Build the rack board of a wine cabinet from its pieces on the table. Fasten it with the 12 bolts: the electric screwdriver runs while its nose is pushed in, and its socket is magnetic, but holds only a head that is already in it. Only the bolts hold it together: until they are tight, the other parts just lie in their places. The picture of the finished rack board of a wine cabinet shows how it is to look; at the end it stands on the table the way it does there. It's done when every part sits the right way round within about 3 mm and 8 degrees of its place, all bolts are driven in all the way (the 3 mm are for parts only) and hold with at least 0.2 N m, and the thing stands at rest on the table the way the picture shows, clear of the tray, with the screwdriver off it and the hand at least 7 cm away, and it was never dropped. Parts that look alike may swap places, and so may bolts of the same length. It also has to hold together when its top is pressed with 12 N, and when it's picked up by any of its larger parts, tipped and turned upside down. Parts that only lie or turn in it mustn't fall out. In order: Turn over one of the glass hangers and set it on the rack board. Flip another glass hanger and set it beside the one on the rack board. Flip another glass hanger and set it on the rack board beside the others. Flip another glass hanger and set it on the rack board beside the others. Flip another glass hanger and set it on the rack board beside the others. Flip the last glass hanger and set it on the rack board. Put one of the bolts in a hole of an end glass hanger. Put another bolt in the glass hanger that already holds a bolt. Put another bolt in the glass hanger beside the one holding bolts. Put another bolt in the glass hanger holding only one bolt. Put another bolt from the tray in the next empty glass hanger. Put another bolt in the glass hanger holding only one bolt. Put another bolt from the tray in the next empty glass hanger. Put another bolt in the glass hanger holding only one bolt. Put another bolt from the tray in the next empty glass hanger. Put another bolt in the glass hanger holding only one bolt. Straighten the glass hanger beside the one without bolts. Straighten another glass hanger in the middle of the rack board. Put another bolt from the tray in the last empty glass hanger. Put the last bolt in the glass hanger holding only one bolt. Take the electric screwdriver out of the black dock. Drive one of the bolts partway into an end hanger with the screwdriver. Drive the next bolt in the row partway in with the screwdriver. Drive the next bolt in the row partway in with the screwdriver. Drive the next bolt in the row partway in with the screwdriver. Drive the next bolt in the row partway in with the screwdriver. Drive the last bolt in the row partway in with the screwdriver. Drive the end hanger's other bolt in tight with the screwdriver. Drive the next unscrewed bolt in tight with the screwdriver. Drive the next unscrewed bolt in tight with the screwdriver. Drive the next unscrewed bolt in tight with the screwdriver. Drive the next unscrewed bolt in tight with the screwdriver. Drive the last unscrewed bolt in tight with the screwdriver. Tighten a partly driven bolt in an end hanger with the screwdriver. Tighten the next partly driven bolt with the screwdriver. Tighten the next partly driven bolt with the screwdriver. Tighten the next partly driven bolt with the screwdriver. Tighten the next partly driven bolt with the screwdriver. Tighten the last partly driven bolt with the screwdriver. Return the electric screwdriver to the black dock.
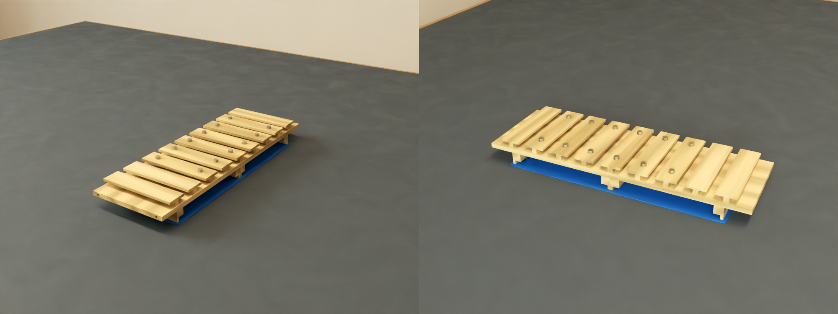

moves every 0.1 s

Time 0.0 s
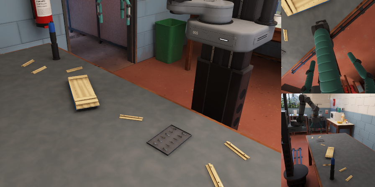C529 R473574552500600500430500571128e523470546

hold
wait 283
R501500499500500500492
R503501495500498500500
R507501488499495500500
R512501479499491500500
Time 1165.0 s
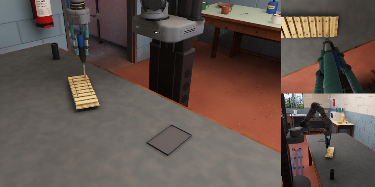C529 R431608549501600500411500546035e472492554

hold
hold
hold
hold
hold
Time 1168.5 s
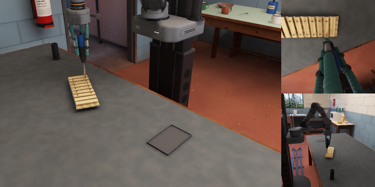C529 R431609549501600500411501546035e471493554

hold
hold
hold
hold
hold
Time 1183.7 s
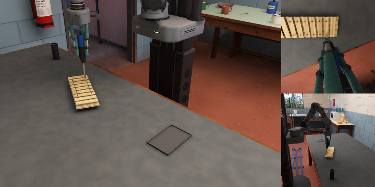C529 R431609549500600500411500546035e471493554

hold
hold
hold
hold
hold
hold
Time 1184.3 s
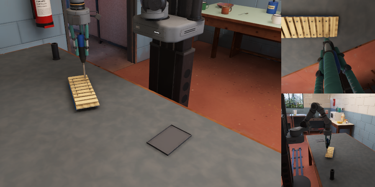C529 R431609549500600500411500546035e471493554

hold
hold
hold
hold
hold
hold
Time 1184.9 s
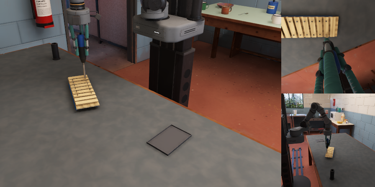C529 R431609549500600500411500546035e471493554

hold
hold
hold
hold
hold
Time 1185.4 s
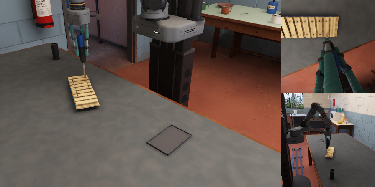C529 R431609549500600500411500546035e471493554

hold
hold
hold
hold
hold
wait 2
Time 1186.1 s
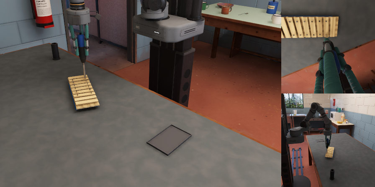C529 R431609549500600500411500546035e471493554

hold
hold
hold
hold
hold
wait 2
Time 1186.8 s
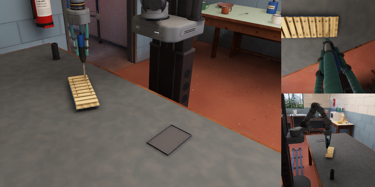C529 R431609549500600500411500546035e471493554

hold
hold
hold
R500502500
R500504500e502506500
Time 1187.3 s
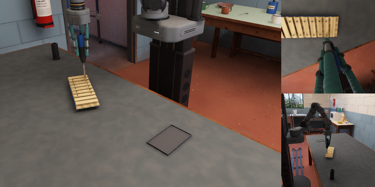C529 R431609549500600500411500546035e471493554

R500506500
hold
hold
hold
hold
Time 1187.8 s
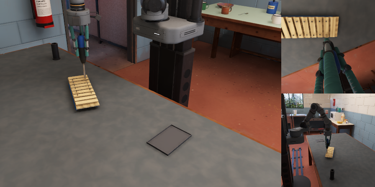C529 R431610549500600500411501546035e472494554

hold
hold
hold
hold
hold
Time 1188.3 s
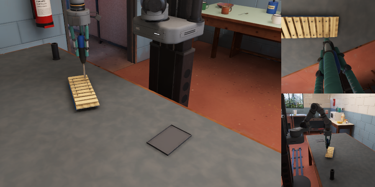C529 R431610549500600500411500546035e472494554

hold
hold
hold
hold
hold
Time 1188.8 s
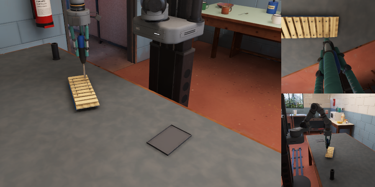C529 R431610549500600500411500546035e472494554

hold
hold
hold
hold
hold
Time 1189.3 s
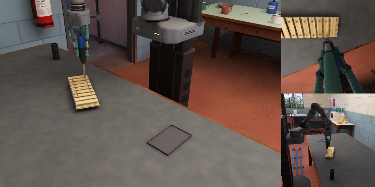C529 R431610549500600500411500546035e472494554

hold
hold
hold
hold
hold
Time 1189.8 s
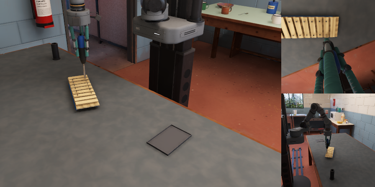C529 R431610549500600500411500546035e472494554

hold
hold
hold
hold
hold
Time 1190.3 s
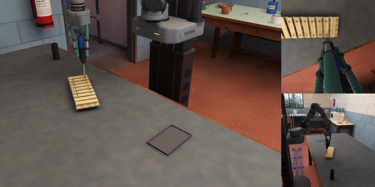C529 R431610549500600500411500546035e472494554

hold
hold
hold
hold
hold
hold
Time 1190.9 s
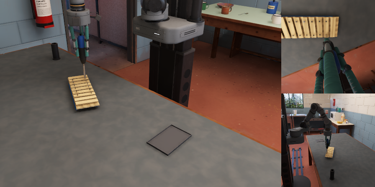C529 R431610549500600500411500546035e472494554

hold
hold
hold
hold
hold
hold
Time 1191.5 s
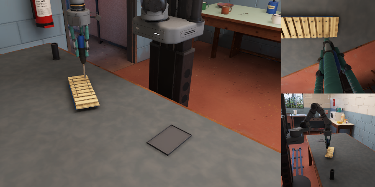C529 R431610549500600500411500546035e472494554

hold
hold
hold
hold
hold
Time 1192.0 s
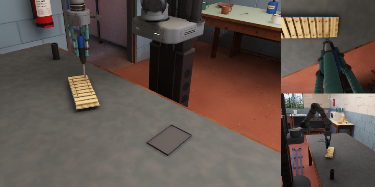C529 R431610549500600500411500546035e472494554

hold
hold
hold
hold
hold
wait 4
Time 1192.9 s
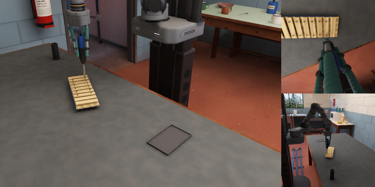C529 R431610549500600500411500546035e472494554

hold
hold
hold
hold
hold
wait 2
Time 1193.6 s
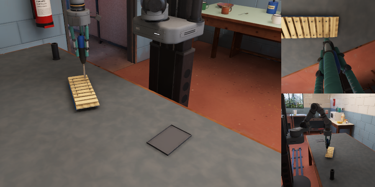C529 R431610549500600500411500546035e472494554

hold
hold
hold
hold
hold
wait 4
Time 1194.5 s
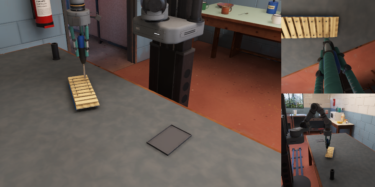C529 R431610549500600500411500546035e472494554

hold
hold
R500502500500496500500
R500500500500493500500
R500492500500495500500
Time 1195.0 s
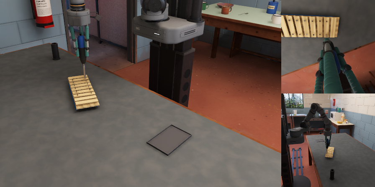C529 R431610549500600500409500542035e472494554

R500483500
R500482500
R500489499
R500499493500501500500
R500504486500503500500
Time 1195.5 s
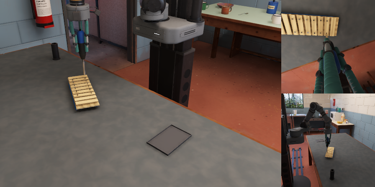C529 R431604548500600500409500541035e475492554

R502505482500504501500
R503504482500504501500
R502502488500503500500
hold
hold
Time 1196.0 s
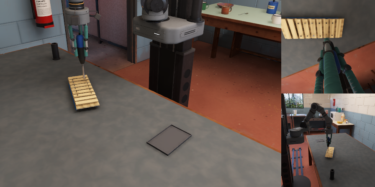C529 R431607541500600500411500546035e474493550

hold
hold
hold
hold
hold
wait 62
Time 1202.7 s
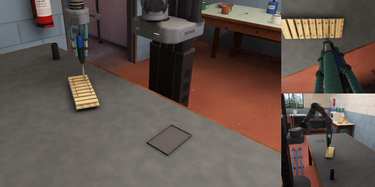C529 R431607541500600500411500546035e474493550

R501499500500499500500
R501499500500495500500
R502499500500489500500
R503499501500484500500
R504499501500481500500
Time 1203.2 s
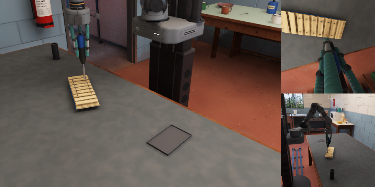C529 R432607541500600500404500529035e475493550

R503500501499480500500
R503500501499482500500
R503500500500486500500
R502499500500490500500
hold
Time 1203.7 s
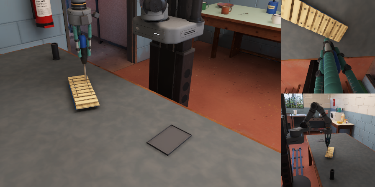C529 R434607542500600499400500502035e475492550

R500499500500499500500
hold
hold
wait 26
R501499501
hold
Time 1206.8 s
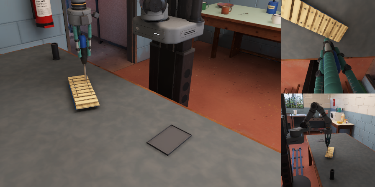C529 R434607542500600499400500502035e475492550

hold
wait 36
R499499501
hold
hold
hold
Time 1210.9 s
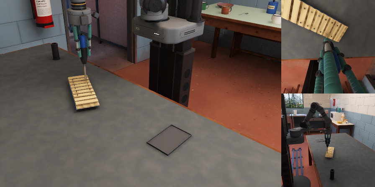C529 R433607542500600499400500502035e475492551

hold
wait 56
R500500500e503504500
R500503500
R501503500
hold
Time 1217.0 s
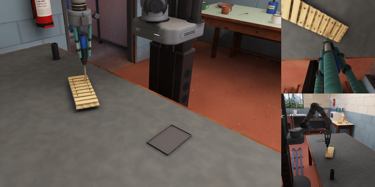C529 R434608542500600499400500502035e475493550

hold
hold
hold
hold
hold
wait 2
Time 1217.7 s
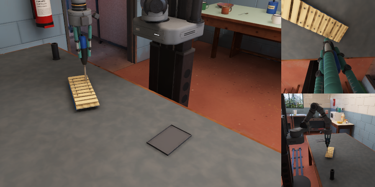C529 R434608542500600499400500502035e475493550

hold
hold
hold
hold
hold
hold
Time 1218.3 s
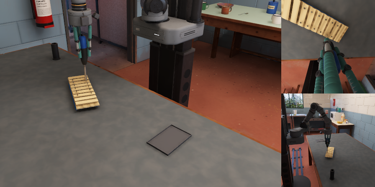C529 R434608542500600499400500502035e475493551

hold
hold
hold
hold
hold
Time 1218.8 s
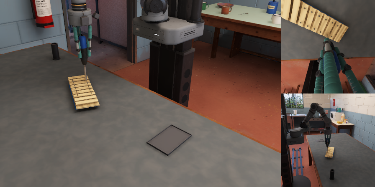C529 R434608542500600499400500502035e475493551

hold
hold
hold
hold
hold
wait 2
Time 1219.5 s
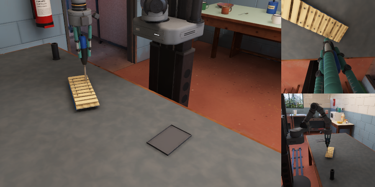C529 R434608542500600499400500502035e475493551

hold
hold
hold
hold
hold
hold
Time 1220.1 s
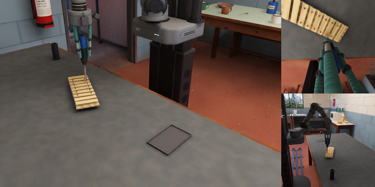C529 R434608542500600499400500502035e475493551

hold
hold
hold
hold
hold
hold
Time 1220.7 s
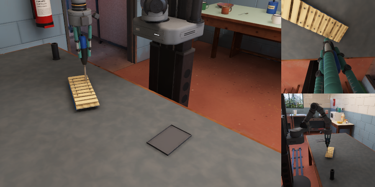C529 R434608542500600499400500502035e475493551

hold
hold
hold
hold
hold
hold
